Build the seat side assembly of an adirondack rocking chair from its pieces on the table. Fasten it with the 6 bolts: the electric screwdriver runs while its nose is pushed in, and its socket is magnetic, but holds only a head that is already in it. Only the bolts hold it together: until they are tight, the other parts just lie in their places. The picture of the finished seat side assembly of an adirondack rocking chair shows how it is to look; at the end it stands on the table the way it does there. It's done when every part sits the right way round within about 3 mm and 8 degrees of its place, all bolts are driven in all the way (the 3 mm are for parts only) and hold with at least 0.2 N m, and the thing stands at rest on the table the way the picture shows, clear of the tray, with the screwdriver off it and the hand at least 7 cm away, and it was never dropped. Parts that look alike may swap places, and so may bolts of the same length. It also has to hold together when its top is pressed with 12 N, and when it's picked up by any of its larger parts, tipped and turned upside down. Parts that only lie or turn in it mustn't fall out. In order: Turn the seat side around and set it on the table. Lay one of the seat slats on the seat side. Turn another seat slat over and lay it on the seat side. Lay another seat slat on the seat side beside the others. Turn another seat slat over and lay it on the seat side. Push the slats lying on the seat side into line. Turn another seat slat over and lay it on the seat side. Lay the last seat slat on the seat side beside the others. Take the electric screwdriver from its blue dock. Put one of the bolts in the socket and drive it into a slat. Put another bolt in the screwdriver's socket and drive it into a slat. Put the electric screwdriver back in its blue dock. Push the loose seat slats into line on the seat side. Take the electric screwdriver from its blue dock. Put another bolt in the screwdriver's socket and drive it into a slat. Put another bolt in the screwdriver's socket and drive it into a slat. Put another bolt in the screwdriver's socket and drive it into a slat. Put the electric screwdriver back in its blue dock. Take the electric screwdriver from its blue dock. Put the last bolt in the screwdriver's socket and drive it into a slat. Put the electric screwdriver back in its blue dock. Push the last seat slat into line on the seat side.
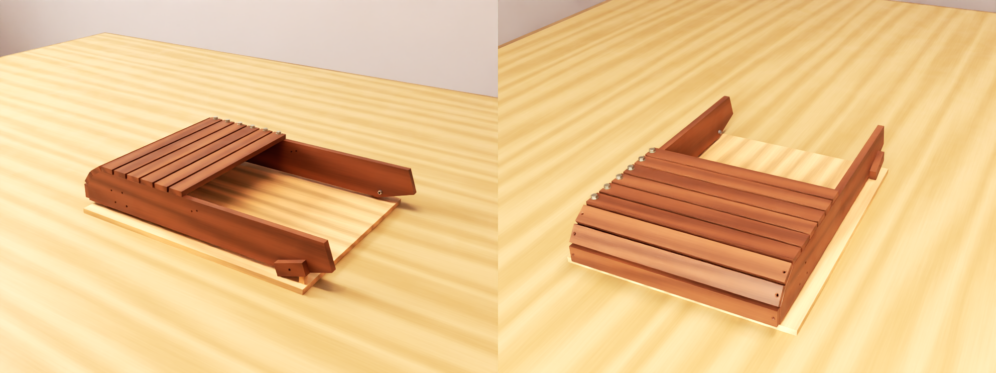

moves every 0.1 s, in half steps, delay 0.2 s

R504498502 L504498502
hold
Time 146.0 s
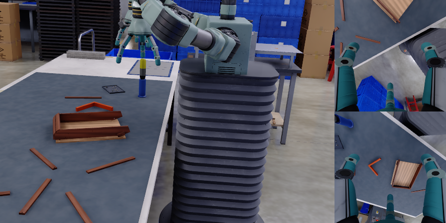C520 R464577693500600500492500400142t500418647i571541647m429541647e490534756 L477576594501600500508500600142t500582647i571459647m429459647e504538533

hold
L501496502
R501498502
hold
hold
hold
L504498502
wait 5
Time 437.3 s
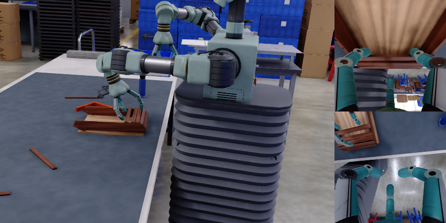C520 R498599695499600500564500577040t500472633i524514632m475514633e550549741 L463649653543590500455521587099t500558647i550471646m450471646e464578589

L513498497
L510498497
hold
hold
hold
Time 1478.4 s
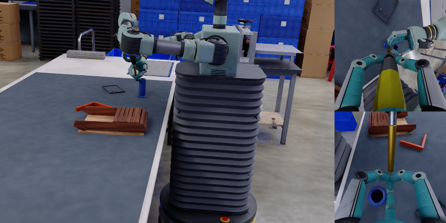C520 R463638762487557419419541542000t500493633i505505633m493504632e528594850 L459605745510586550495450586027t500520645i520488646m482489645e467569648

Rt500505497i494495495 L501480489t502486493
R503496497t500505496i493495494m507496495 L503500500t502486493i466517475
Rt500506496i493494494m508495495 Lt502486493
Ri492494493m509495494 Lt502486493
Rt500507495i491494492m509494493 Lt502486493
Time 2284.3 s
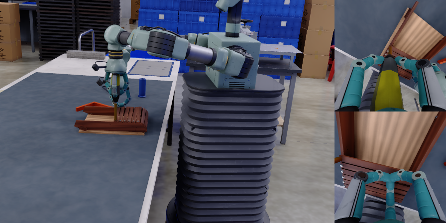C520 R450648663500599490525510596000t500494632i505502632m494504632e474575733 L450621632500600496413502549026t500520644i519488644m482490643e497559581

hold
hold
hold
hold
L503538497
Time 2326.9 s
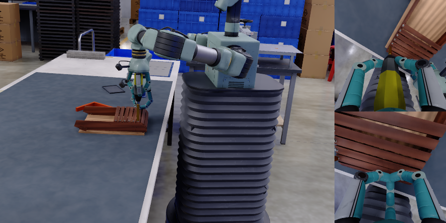C520 R475649664500599489525511596000t500494632i505502632m494504632e474576739 L474620631500600498413501549026t500520644i512482644m478498643e505557569

hold
hold
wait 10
L503500500500504500500
L503500500500510500500
L503500500500514500500
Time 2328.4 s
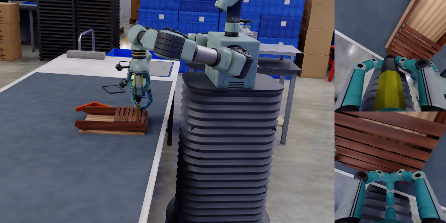C520 R475649664500599489525511596000t500494632i505502632m494504632e474577739 L474620631500600498413501549026t500520644i512482644m478498643e504557570

L501500502500516500500
L501500502500516500500
L503498500500516500500
L503496500500514500500
L503496500500514500500
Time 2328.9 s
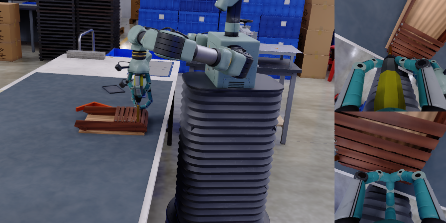C520 R475649664500599489525511596000t500494632i505502632m494504632e474577739 L474621631500600498418501557026t500520644i512482644m478498643e505557570

L501496502500514500500
L501496502500516500500
L500496503500516500500
L503496503500516500500
L503496503500516500500
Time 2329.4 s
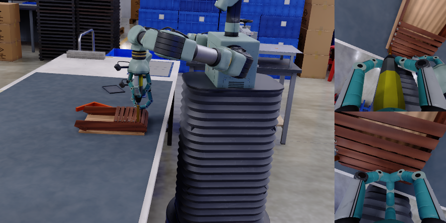C520 R475649664500599489525511596000t500494632i505502632m494504632e474576739 L474621631500600498424501565026t500520644i512482644m478498643e505557569

L503496503500516500500
L503496503498516501500
L504496502498516501500
L504496502500516500500
L503498500500516500500
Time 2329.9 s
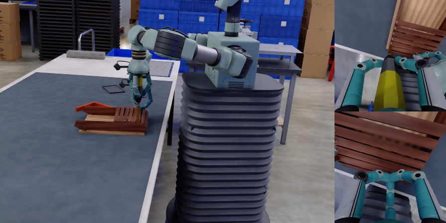C520 R475649664500599489525511596000t500494632i505502632m494504632e474576739 L474621631500600498431501573026t500520644i512482644m478498643e505556570

L503498500500514500500
L503496500500514500500
L501496502500514500500
L501496502500516500500
L501496502500516500500
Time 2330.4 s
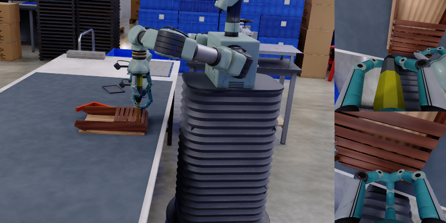C520 R475649664500599489525511596000t500494632i505502632m494504632e474577739 L474621631500600498439501579026t500520644i512482644m478498643e505556570

L503496500500516500500
L503496500500516500500
L504496502500516500500
L503496503498516501500
L503496503498514501500
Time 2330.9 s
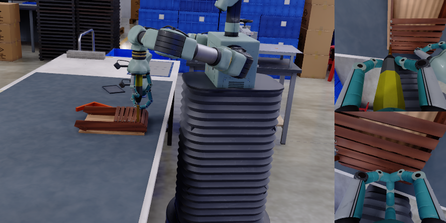C520 R475649664500599489525511596000t500494632i505502632m494504632e474577739 L474621631500600499448501585026t500520644i512482644m478498643e505556569

L503496503498514501500i475524478
L503496503500514500500
L503496503500516500500
L501496502500516500500
L501496502500516500500m533507481
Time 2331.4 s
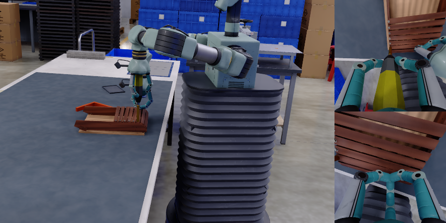C520 R475649664500599489525511596000t500494632i505502632m494504632e474576739 L474621631499600498457501590026t500520644i512482644m478498643e505555570

L501498502500516500500
L501498502500516500500
L501498502500516500500
L501498502500516500500
L501498502500514500500
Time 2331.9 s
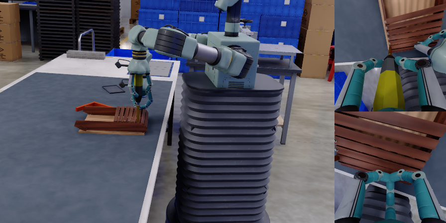C520 R475649664500599489525511596000t500494632i505502632m494504632e474576739 L474621631499600498467501594026t500520644i512482644m478497643e505555570

L501498502500514500500
L503498500500516500500
L503498500500516503500
L503496500500516503500
L501496502498516501500
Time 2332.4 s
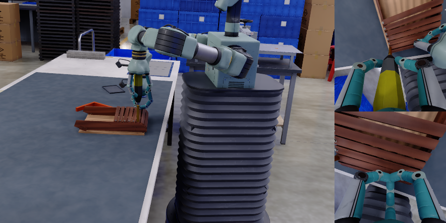C520 R475649664500599489525511596000t500494632i505502632m494504632e474577739 L474621631500600499477501597026t500520644i512482644m478498643e505555570

L501496502500514500500
L503496503500516500500
L504496502500516500500
L506496501500516500500
L504496502500516500500
